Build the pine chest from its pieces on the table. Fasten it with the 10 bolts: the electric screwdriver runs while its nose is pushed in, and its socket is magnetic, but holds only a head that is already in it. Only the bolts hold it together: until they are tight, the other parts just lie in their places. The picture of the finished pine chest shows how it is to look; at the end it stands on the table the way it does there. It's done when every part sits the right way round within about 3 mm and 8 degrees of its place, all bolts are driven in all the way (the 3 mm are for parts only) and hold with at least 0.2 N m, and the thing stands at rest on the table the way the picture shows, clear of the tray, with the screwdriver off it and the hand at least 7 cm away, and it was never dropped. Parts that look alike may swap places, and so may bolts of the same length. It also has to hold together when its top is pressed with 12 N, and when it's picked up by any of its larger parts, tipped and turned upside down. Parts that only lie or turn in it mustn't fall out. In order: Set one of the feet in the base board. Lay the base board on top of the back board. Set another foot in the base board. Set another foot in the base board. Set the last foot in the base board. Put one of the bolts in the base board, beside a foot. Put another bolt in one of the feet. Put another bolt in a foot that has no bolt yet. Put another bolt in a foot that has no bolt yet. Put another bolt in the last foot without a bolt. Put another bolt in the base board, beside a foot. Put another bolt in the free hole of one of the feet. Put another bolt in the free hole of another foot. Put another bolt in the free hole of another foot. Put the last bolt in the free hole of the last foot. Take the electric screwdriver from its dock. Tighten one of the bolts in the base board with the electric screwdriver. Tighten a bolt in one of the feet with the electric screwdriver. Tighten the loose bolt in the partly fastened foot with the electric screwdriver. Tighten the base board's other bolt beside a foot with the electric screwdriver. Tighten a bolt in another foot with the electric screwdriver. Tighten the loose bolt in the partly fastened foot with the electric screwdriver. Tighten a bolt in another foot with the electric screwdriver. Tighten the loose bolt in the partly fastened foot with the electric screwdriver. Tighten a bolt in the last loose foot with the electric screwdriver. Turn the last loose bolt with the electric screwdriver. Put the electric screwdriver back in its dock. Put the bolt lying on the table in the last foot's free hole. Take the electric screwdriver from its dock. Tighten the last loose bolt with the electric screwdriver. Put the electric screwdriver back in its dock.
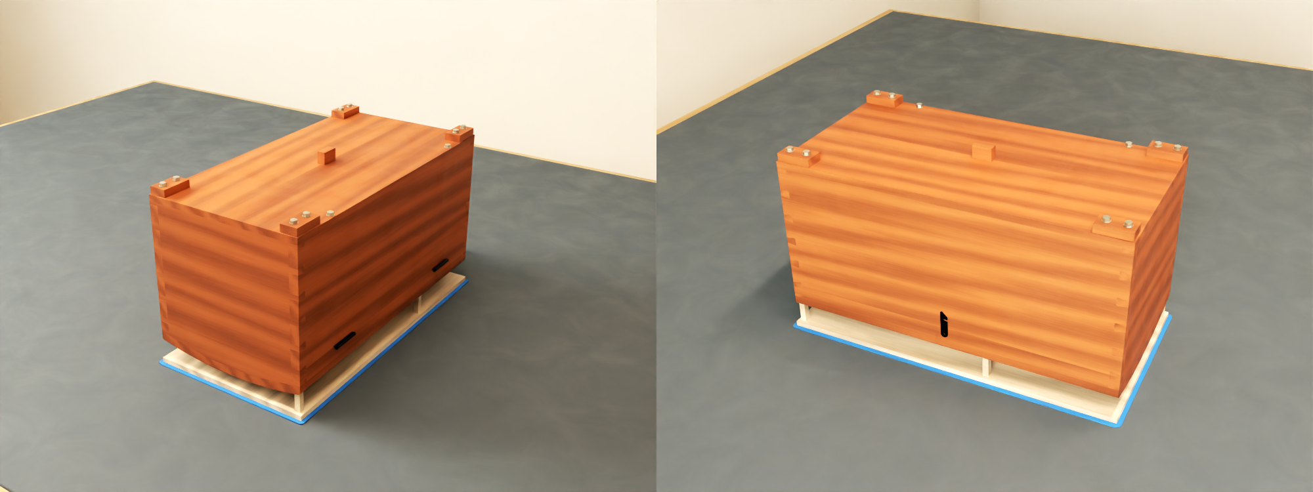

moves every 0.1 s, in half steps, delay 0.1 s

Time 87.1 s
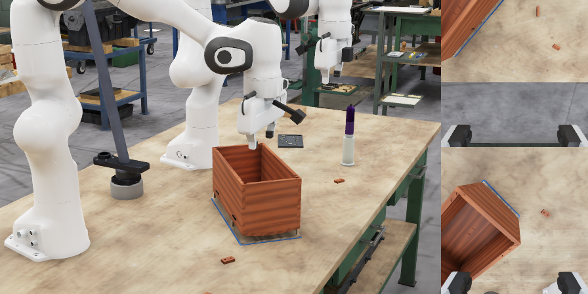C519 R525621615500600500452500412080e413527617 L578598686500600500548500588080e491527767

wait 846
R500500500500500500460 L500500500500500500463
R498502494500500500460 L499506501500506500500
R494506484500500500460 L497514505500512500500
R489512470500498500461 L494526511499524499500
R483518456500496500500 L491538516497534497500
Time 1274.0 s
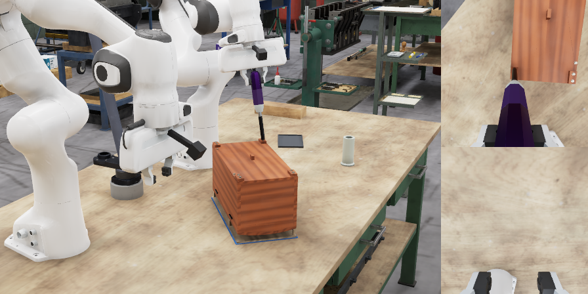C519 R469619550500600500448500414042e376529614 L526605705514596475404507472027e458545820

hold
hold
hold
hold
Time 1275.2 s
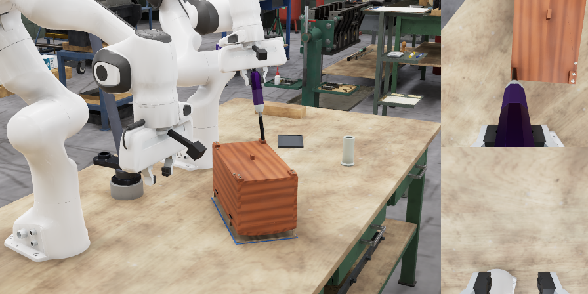C519 R469619550500600500448500414042e376529614 L526606705514596476404507472027e458545820

hold
hold
hold
hold
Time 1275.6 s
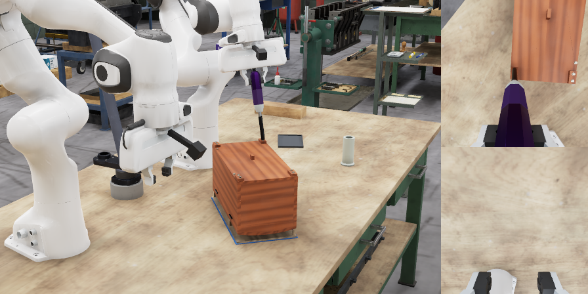C519 R469619550500600500448500414042e376529614 L526605705515596476404508472028e458545820

hold
hold
hold
hold
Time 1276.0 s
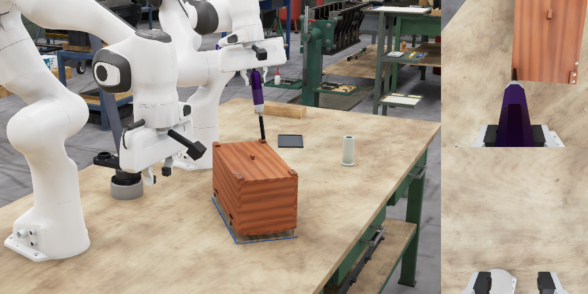C519 R469619550500600500448500414042e376529614 L526605705515596476404508472028e458545820

hold
hold
hold
hold
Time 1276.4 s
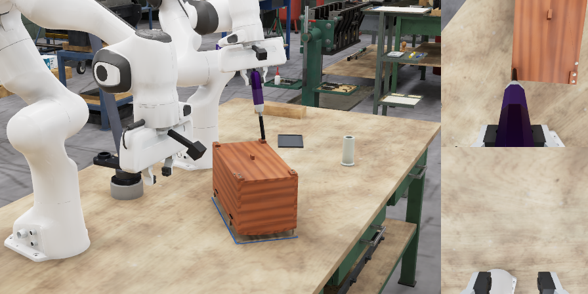C519 R469619550500600500448500414042e376529614 L526605705515596476404508472028e458545820

hold
hold
L500502500
hold
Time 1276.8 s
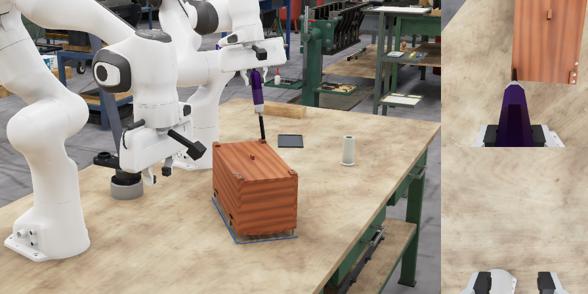C519 R469619550500600500448500414042e376529614 L526605705515596476404508472028e458545820

hold
hold
hold
hold
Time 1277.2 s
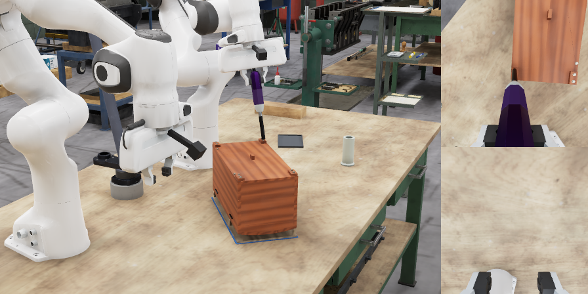C519 R469619550500600500448500414042e376529614 L526605705515596476404508472028e458545820

hold
hold
L500504500
L500502500
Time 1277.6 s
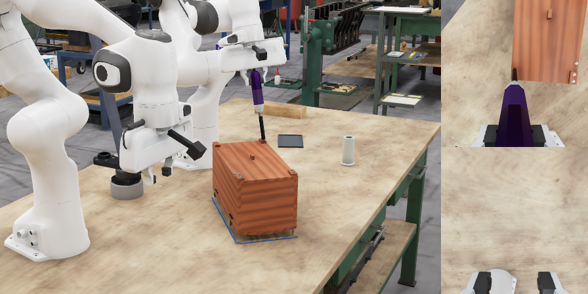C519 R469619550500600500448500414042e376529614 L526606705515596476404508472028e458545820

hold
hold
hold
hold
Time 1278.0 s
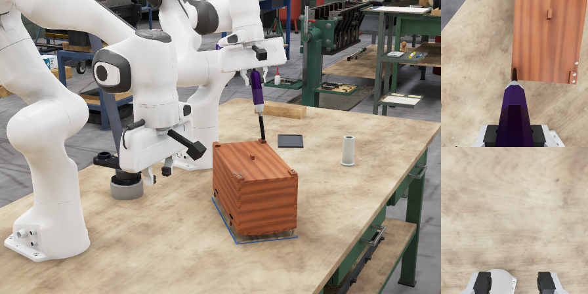C519 R469619550500600500448500414042e376529614 L526606705515596476404508472028e458545820

hold
hold
hold
hold
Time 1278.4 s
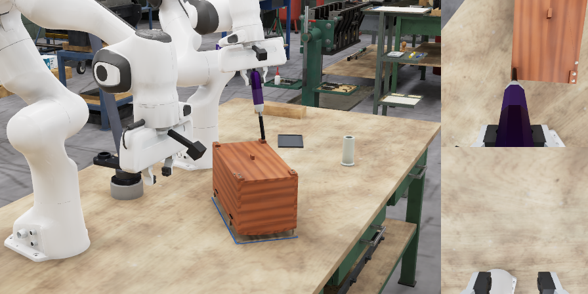C519 R469619550500600500448500414042e376529614 L526606705515596477404508472028e458544820

hold
hold
hold
hold
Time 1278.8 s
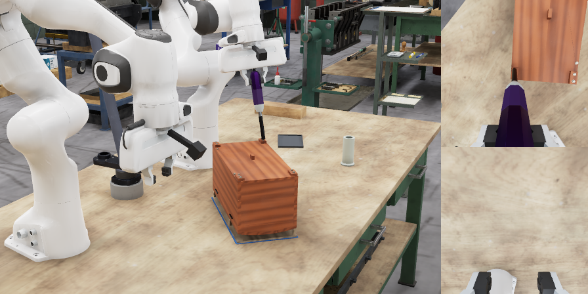C519 R469619550500600500448500414042e376529614 L526606705515596476404508472028e458545820

hold
hold
hold
hold
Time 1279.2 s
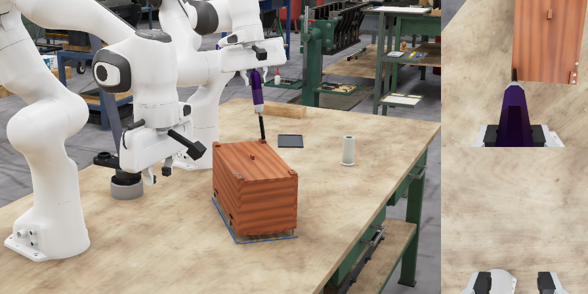C519 R469619550500600500448500414042e376529614 L526606705515596476404508472028e458545820

hold
hold
L500504500
L499502501
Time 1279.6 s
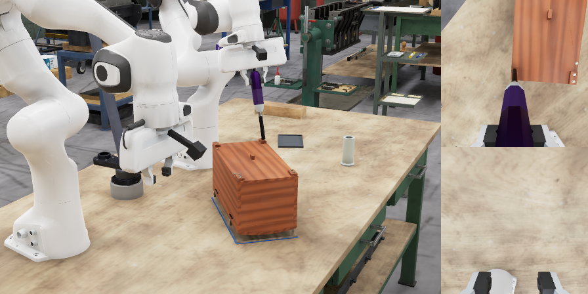C519 R469619550500600500448500414042e376529614 L526606705515596476404508472028e458545820

hold
hold
hold
L500502500
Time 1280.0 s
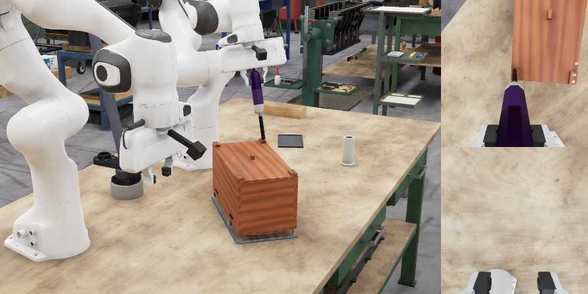C519 R469619550500600500448500414042e376529614 L526606705515596476404508472028e458545820

hold
hold
hold
hold
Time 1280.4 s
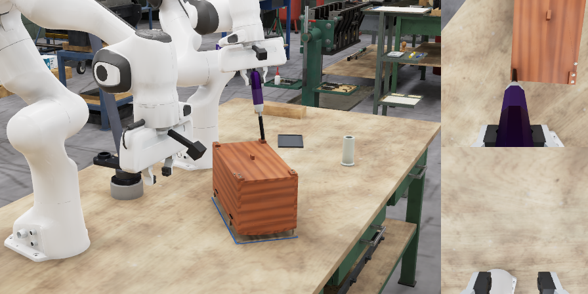C519 R469619550500600500448500414042e376529614 L526605705515596475404507472027e458545820

hold
hold
hold
hold
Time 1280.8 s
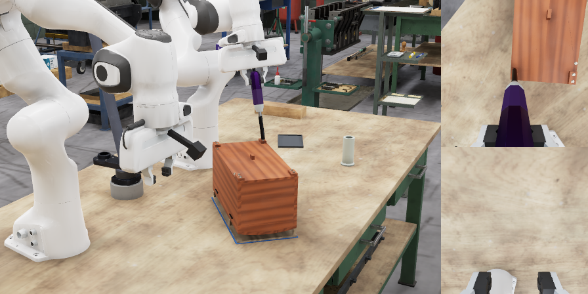C519 R469619550500600500448500414042e376529614 L526605705515596476404508472028e458545820

hold
hold
hold
hold
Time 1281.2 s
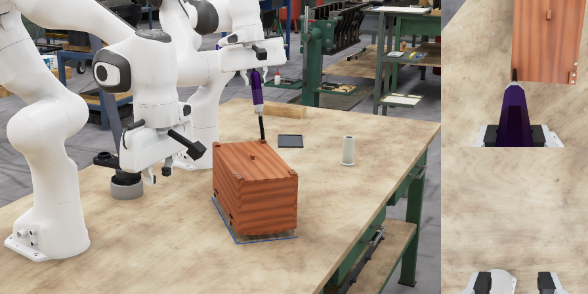C519 R469619550500600500448500414042e376529614 L526605705515596475404508472028e458545820

hold
hold
hold
hold
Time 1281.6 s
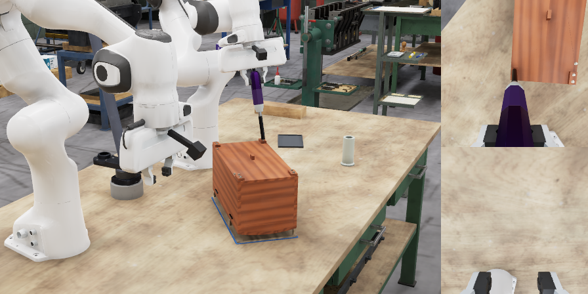C519 R469619550500600500448500414042e376529614 L526606705515596475404507472028e458545820

hold
hold
hold
hold
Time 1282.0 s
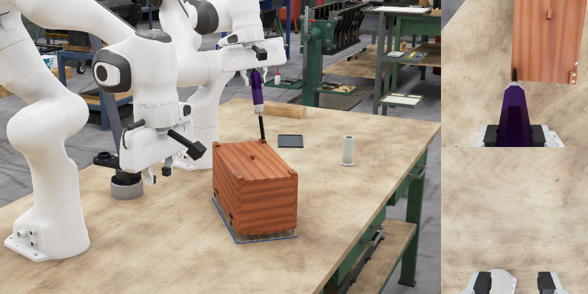C519 R469619550500600500448500414042e376529614 L526605705515596476404508472028e458544820

hold
hold
hold
hold
hold
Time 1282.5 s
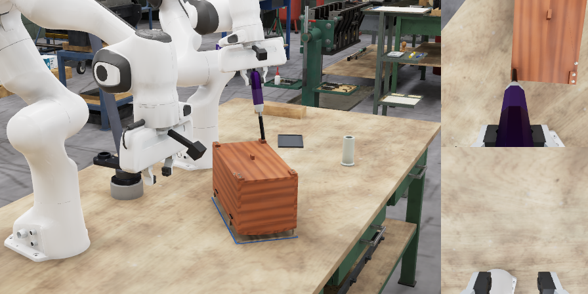C519 R469619550500600500448500414042e376529614 L526605705515596476404508472028e458544820

hold
hold
hold
hold
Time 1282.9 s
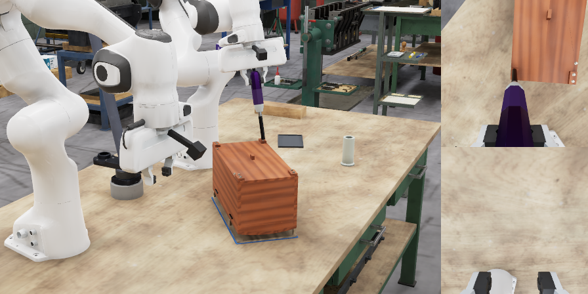C519 R469619550500600500448500414042e376529614 L526605705515596476404508472028e458544820

hold
hold
hold
hold
hold
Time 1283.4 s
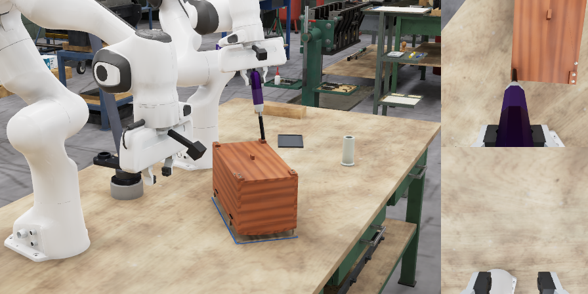C519 R469619550500600500448500414042e376529614 L526605705515596476404508472028e458545820

hold
hold
hold
hold
hold
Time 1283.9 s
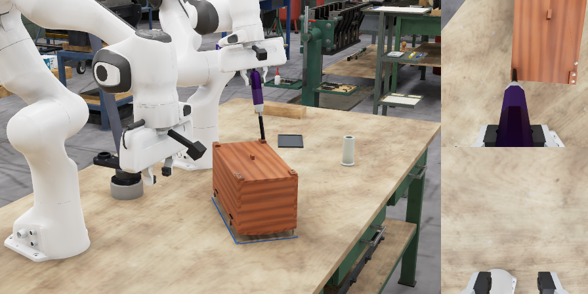C519 R469619550500600500448500414042e376529614 L526605705515596476404508472028e458545820

hold
hold
hold
hold
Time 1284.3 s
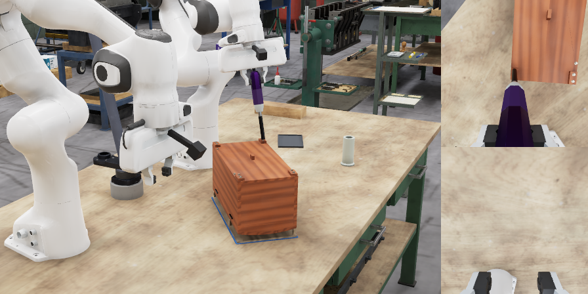C519 R469619550500600500448500414042e376529614 L526605705515596476404508472028e458545820

hold
hold
hold
hold
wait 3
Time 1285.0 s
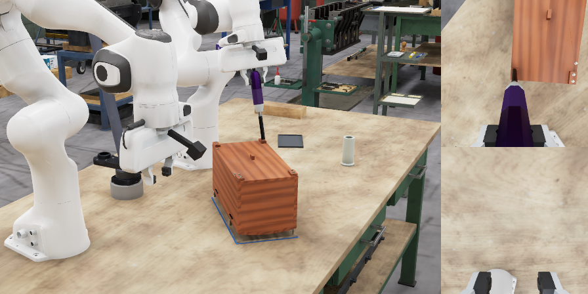C519 R469619550500600500448500414042e376529614 L526605705515596476404508472028e458545820

hold
hold
hold
hold
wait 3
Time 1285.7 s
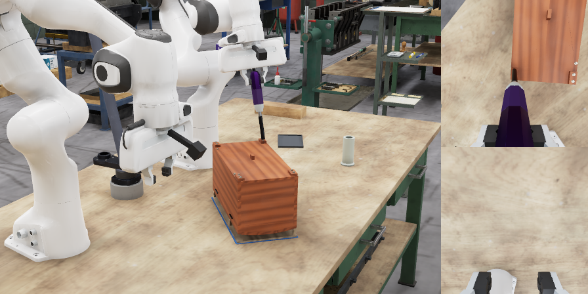C519 R469619550500600500448500414042e376529614 L526605705515596476404508472028e458545820

hold
hold
hold
hold
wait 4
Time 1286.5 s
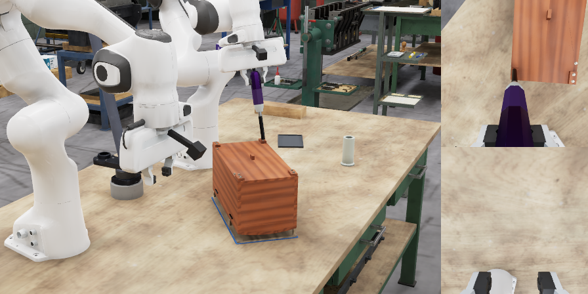C519 R469619550500600500448500414042e376529614 L526605705515596476404508472028e458545820

hold
hold
hold
hold
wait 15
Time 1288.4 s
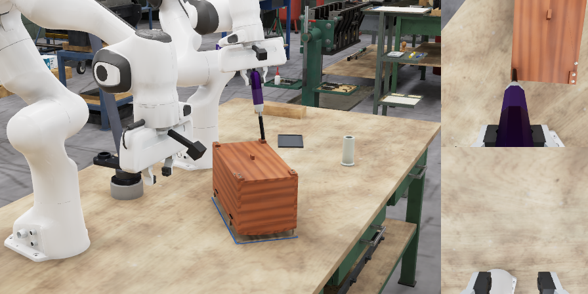C519 R469619550500600500448500414042e376529614 L526605705515596476404508472028e458545820

hold
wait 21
L501502499501500501500
L503502497
L504500496501500501500
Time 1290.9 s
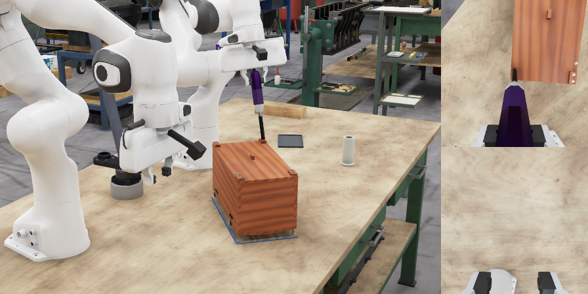C519 R469619550500600500448500414042e376529614 L526605705514596477404507472028e459544820

L506500495504500502500
L506498492504500502500
L506498492504500502500
L506498492504500502500
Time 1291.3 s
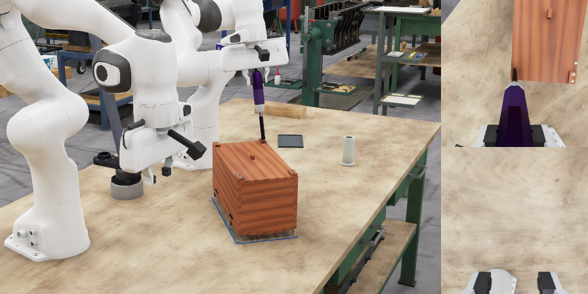C519 R469619550500600500448500414042e376529614 L527605704512597479404506473028e461541817

L506498492504500502500
L506498492504500502500
L506498492504500502500
L506498492504500502500
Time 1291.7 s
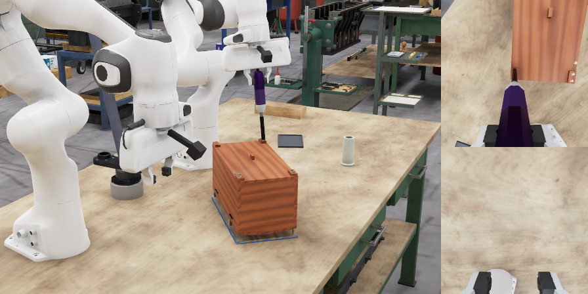C519 R469619550500600500448500414042e376529614 L528605702509598483404504473028e463538813

L506498492504500502500e502490482
L506498495
hold
L501498499499500499500
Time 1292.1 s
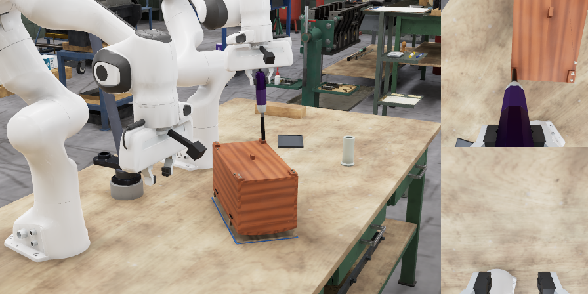C519 R469619550500600500448500414042e376529614 L529605701507599486404503473028e464537810

hold
hold
hold
hold
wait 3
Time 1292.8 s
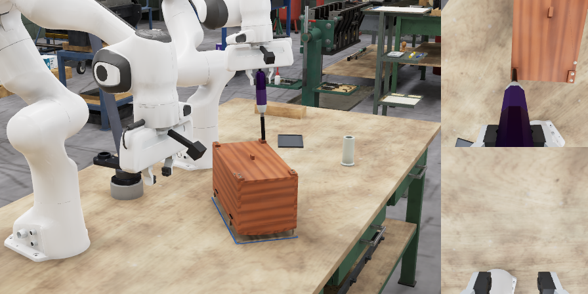C519 R469619549500600500448500414042e376529614 L529605701507599486404503473028e464536810

hold
hold
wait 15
L501500499
L503500497501500499500
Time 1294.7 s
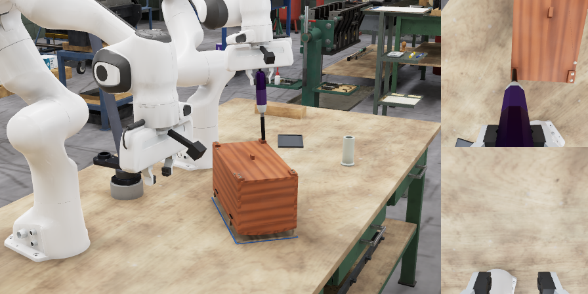C519 R469619549500600500448500414042e376529614 L529605701507599486404503473028e464536810

L503498495503500500500
L505498493504502502500
L506500492504500502500
L506500492505500503500
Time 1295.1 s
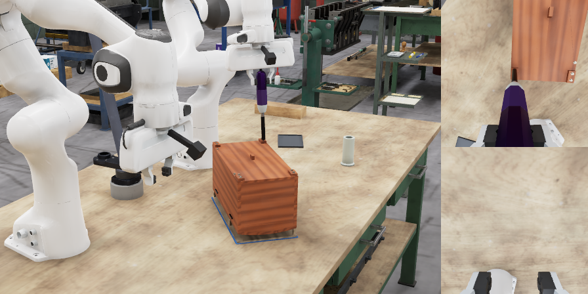C519 R469619550500600500448500414042e376529614 L530604700505599488403502474028e466534807

L506500492505500503500
L506500492504500502500
L503500492504500502500
L503500492504500502500
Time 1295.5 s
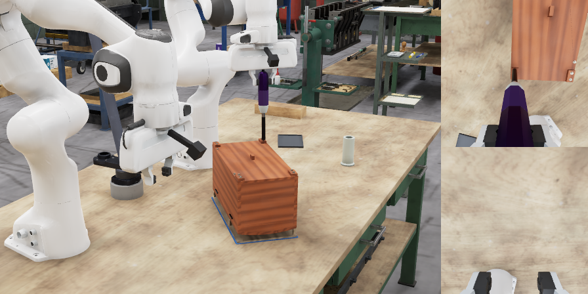C519 R469619550500600500448500414042e376529614 L531604698503600492404501474028e469532803

L503500495503500500500
L503500497501500501500
hold
hold
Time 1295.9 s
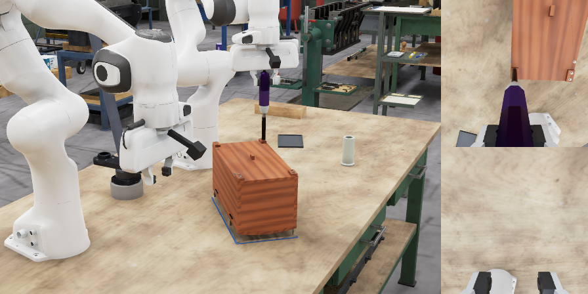C519 R469619550500600500448500414042e376529614 L532604697501600495403500474028e470531801

hold
hold
hold
hold
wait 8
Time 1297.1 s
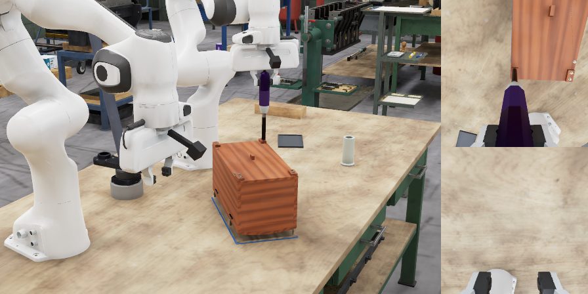C519 R469619550500600500448500414042e376529614 L532604697501600495403500474028e470531801

hold
hold
hold
hold
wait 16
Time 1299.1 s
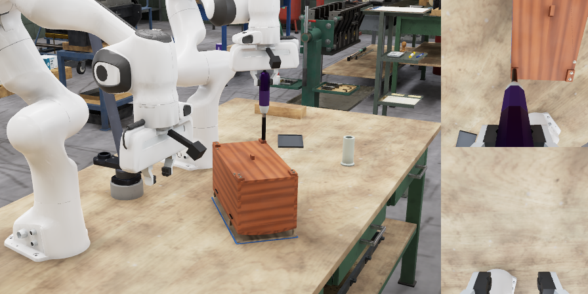C519 R469619550500600500448500414042e376529614 L532604697501600495403500474028e470531801

hold
hold
hold
hold
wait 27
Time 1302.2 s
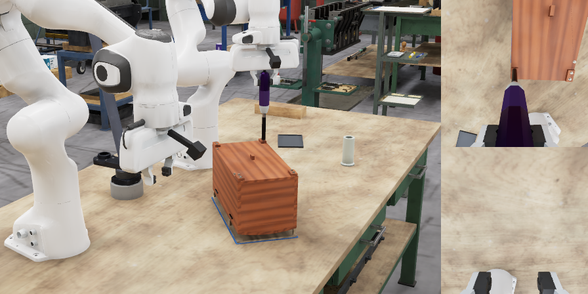C519 R469619550500600500448500414042e376529614 L532604697501600495403500474028e470531801

hold
hold
hold
hold
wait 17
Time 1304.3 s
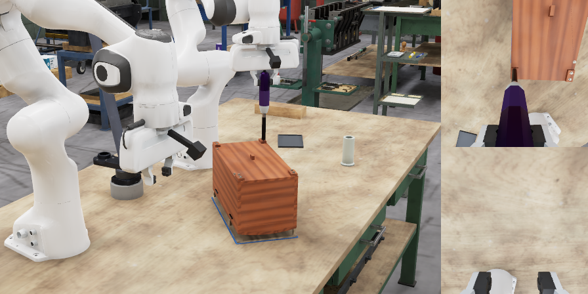C519 R469619550500600500448500414042e376529614 L532604697501600495403500474028e470531801

hold
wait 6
L501498499
L500496500
L500494500
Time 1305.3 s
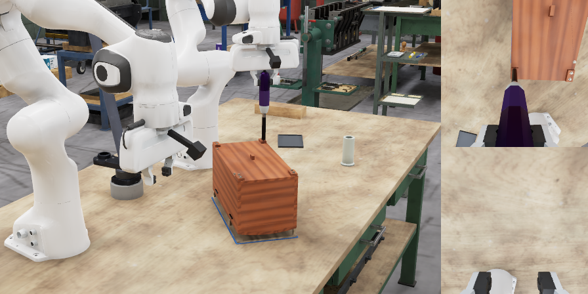C519 R469619550500600500448500414042e376529614 L532604697501600495403500474028e470531801

hold
hold
hold
hold
hold
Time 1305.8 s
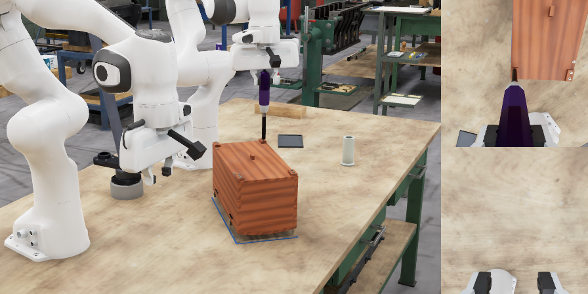C519 R469619550500600500448500414042e376529614 L532604697501600495403500474028e470531801

hold
hold
hold
hold
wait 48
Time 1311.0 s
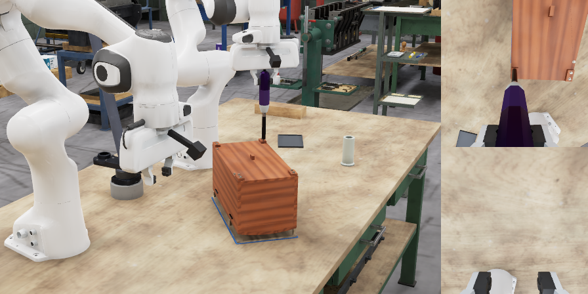C519 R469619550500600500448500414042e376529614 L532604697501600495403500474028e470531801

hold
hold
hold
hold
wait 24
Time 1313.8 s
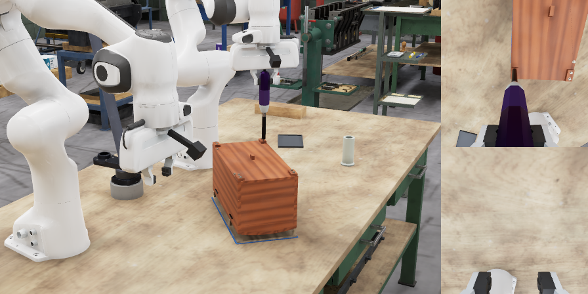C519 R469619550500600500448500414042e376529614 L532604697501600495403500474028e470531801

hold
hold
hold
hold
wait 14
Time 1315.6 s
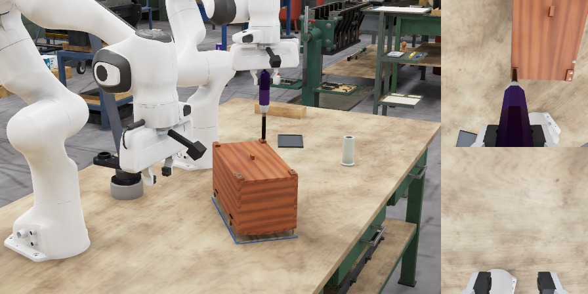C519 R469619550500600500448500414042e376529614 L532604697501600495403500474028e470531801

hold
hold
hold
hold
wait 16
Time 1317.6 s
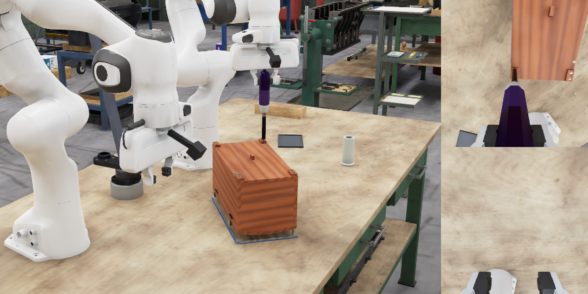C519 R469619550500600500448500414042e376529614 L532604697501600495403500474028e470531801

hold
hold
hold
hold
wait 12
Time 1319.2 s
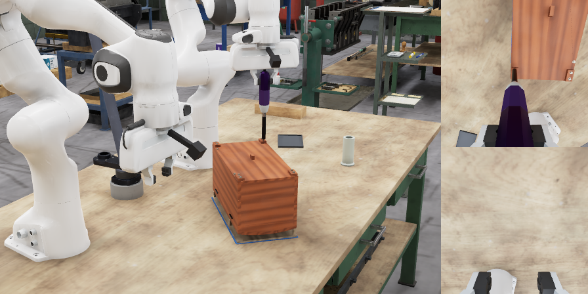C519 R469619550500600500448500414042e376529614 L532604697501600495403500474028e470531801

hold
hold
hold
hold
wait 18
